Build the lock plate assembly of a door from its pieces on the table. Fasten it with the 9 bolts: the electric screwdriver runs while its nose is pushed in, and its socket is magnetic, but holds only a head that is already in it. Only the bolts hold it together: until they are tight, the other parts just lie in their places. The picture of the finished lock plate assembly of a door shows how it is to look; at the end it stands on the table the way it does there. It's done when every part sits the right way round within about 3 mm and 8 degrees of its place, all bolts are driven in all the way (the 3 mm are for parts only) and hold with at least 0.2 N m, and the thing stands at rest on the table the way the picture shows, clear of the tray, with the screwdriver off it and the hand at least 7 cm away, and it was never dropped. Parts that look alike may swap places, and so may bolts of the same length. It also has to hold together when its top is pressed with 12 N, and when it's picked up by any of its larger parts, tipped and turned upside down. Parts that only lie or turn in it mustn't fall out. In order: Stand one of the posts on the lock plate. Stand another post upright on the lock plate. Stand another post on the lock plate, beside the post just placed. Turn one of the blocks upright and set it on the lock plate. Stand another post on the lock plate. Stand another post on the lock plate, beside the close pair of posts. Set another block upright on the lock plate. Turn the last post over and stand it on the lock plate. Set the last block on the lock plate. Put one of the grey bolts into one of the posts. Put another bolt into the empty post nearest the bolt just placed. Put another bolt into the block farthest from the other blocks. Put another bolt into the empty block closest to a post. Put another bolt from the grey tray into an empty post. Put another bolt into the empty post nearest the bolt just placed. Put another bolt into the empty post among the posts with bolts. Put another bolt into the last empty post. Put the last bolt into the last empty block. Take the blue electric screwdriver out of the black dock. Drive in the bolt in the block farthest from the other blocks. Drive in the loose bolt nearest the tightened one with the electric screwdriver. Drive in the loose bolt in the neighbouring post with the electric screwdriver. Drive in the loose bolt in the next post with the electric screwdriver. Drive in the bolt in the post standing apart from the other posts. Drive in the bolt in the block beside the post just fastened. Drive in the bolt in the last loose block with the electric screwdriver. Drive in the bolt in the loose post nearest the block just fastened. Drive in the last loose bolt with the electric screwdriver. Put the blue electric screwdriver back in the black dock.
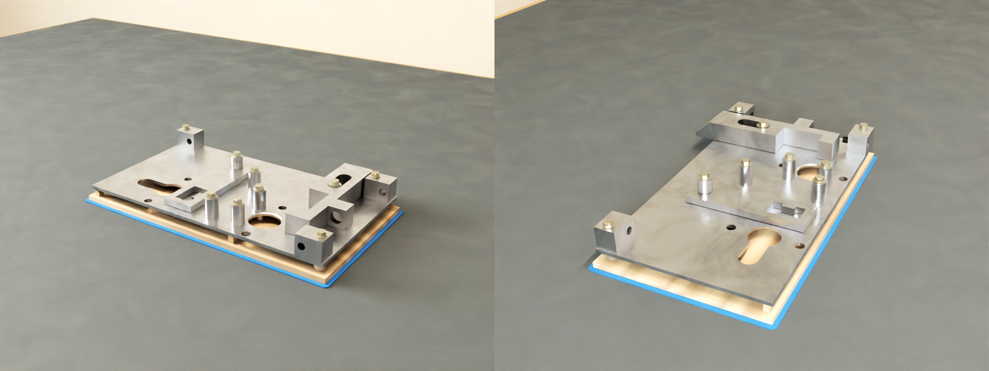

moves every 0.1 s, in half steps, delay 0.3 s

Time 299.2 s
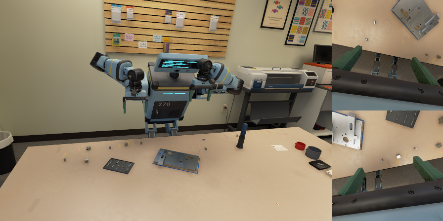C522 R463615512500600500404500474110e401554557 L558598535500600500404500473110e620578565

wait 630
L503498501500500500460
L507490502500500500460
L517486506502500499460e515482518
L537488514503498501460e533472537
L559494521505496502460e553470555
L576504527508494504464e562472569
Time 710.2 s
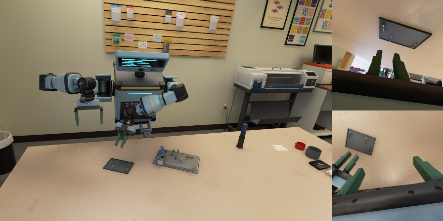C522 R402626487507598480405501469109e330586533 L440662489475572435596512476025e523590536

R483512496 L497526499
R493506498 L500512500
L502504499
hold
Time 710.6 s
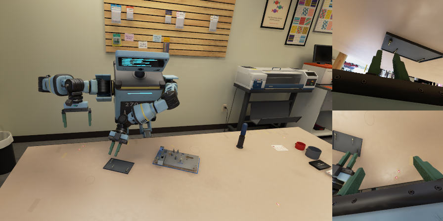C522 R390629484505598483404501473109e326590538 L433675487479570432598512483025e513601535

hold
hold
hold
hold
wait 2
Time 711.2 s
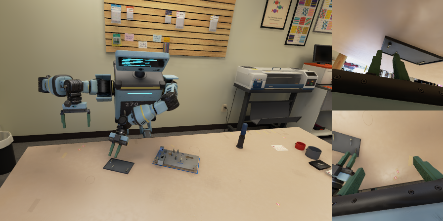C522 R389629484505598483404501473109e325590538 L434676487479570432598512482025e513602535

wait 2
L500500500498500501488
L500504500498502501500
L500510500500506500500
L497510499
L497508499
L496510501
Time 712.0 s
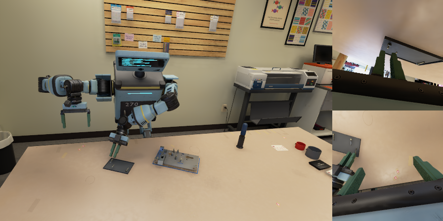C522 R389629484505598483404501473109e325590538 L434677487478570432597512481013e513602535

L497510499
L497508499
L500506500
L498506501
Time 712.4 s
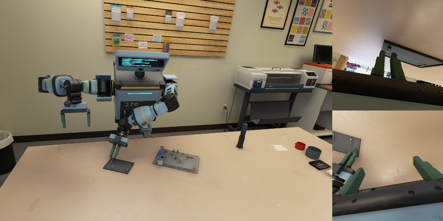C522 R389629484505598483404501473109e325590538 L433679487477570432597512480013e513604535

L500506500e494496500
L500504500
L500502500
L498504501
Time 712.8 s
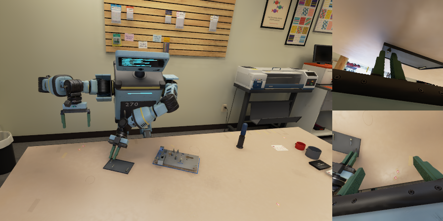C522 R389629484505598483404500473109e325590538 L433680486477570432597512480013e512605535

hold
L500504500
L500504500
L500504500
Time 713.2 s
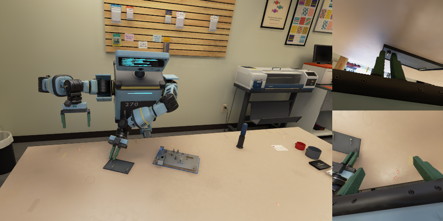C522 R389630484505598483404500473109e325590538 L433681486477570432597512480013e511605535

L500504500500502500493
L500500500500500500500
hold
hold
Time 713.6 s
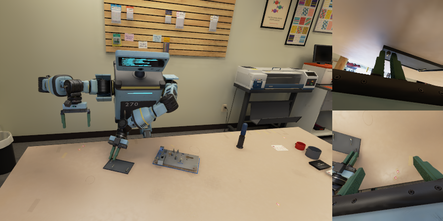C522 R389629484505598483404501473109e325590538 L433681486477570432597512480013e511605535

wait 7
L500498500
L500490500
L503476501
L512462504504498499500
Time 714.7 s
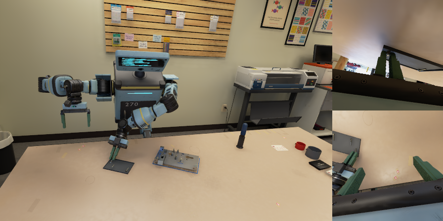C522 R389629484505598483404501473109e325590538 L433681487477570432597512480008e512605535

L526454507509496496500e524454502
L548452508519492495500
L570456506531486492500
L587466510542482493500e555448509
